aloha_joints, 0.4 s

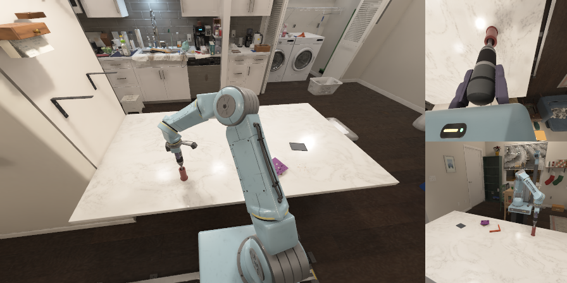R joints -9 43 37 96 -48 61 -50, 513 295 996, 0 -1 -100, -100 -3 0, 38. Torso joints 578. Base. Camera 22 175 1569, 71 -8 -70, -12 -99 0
[-0.164, 0.755, 0.643, 1.670, -0.838, 1.064, -0.866, 0.52, 0.578, 0.000, 0.000, 0.000]

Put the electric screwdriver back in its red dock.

[-0.185, 0.814, 0.606, 1.691, -0.858, 0.973, -0.803, 0.39, 0.578, 0.000, 0.000, 0.000]
